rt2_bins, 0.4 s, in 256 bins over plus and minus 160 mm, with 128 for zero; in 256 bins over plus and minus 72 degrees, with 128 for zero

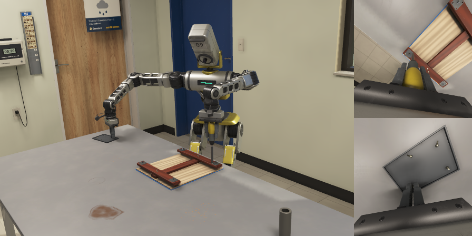R 324 -565 777, 0 1 -100, -59 -81 -1, 6. L 591 176 940, 1 0 -100, 0 -100 0, 34. Base. Camera 2179 682 1529, -88 -38 -29, -38 92 -5

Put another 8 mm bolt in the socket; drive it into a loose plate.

0 134 124 128 128 128 128 247 128 128 128 128 128 128 255 128 128 128
